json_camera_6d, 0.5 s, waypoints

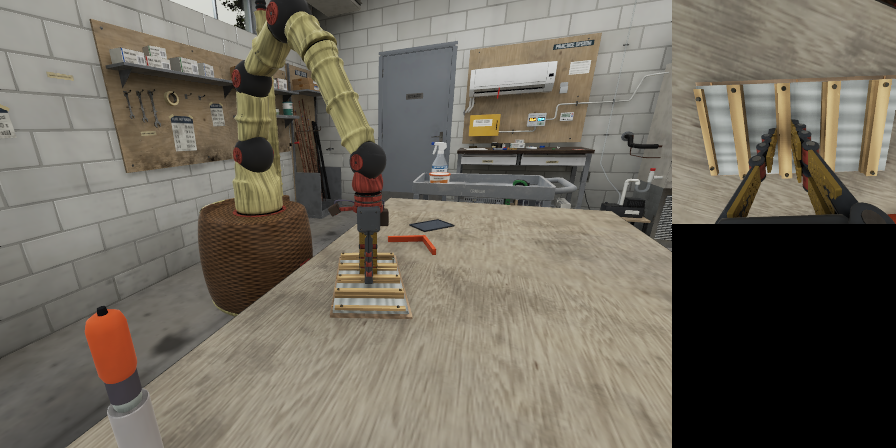R 82 123 759, 4 96 29, 7 -29 95, 21. Base. Camera 1141, -3 -95 -29
{"arm": {"position": [0.082, 0.123, 0.759], "rotation": [-0.997, 0.015, 0.079, 0.072, -0.294, 0.953], "gripper": 0.021}, "base": [0.000, 0.000, 0.000]}

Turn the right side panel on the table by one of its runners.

{"arm": {"position": [0.090, 0.125, 0.755], "rotation": [-0.977, 0.096, -0.189, -0.209, -0.280, 0.937], "gripper": 0.000}, "base": [0.000, 0.000, 0.000]}
